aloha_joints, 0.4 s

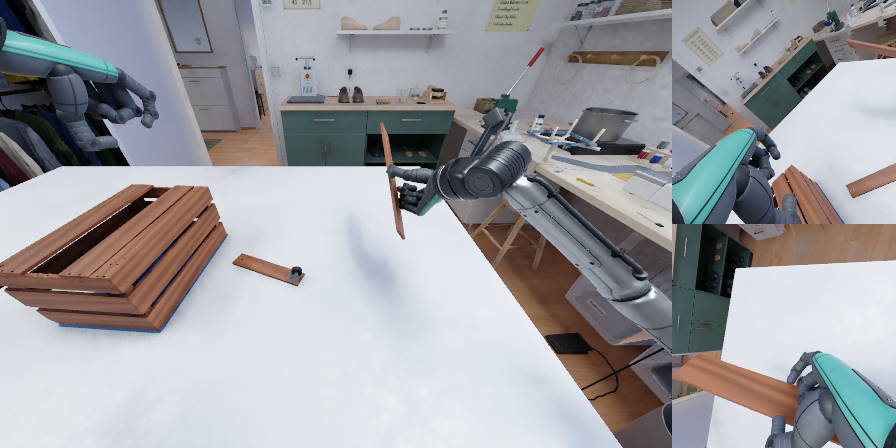R joints 63 43 -36 111 47 -71 154, 656 -122 967, 63 76 -17, 38 -49 -78, 28, tips 17 18 107, 17 77 108, 6 45 63, -10 43 56, -21 42 51. L joints 83 61 -23 105 74 -93 16, 554 305 1092, 17 -5 -98, -95 26 -18, 30, tips 16 -16 107, 16 -78 107, 7 -43 74, -10 -40 66, -21 -39 60. Torso joints 147. Base. Head 0 23. Camera 206 0 1197, 79 0 -61, 0 -100 0
[1.441, 1.060, -0.409, 1.840, 1.294, -1.620, 0.271, 0.31, 0.016, -0.016, 0.107, 0.016, -0.078, 0.107, 0.007, -0.043, 0.074, -0.010, -0.040, 0.066, -0.021, -0.039, 0.060, 1.099, 0.753, -0.621, 1.940, 0.815, -1.231, 2.685, 0.29, 0.017, 0.018, 0.107, 0.017, 0.077, 0.108, 0.006, 0.045, 0.063, -0.010, 0.043, 0.056, -0.021, 0.042, 0.051, 0.147, 0.000, 0.000, 0.000, 0.000, 0.400]

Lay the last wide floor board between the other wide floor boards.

[1.329, 1.011, -0.339, 1.843, 1.235, -1.629, 0.248, 0.31, 0.016, -0.016, 0.107, 0.016, -0.078, 0.107, 0.007, -0.043, 0.074, -0.010, -0.040, 0.065, -0.021, -0.039, 0.060, 0.993, 0.677, -0.550, 1.912, 0.747, -1.247, 2.629, 0.13, 0.016, 0.024, 0.105, 0.017, 0.070, 0.106, 0.006, 0.045, 0.063, -0.010, 0.042, 0.056, -0.021, 0.041, 0.052, 0.161, 0.000, 0.000, 0.000, 0.001, 0.400]
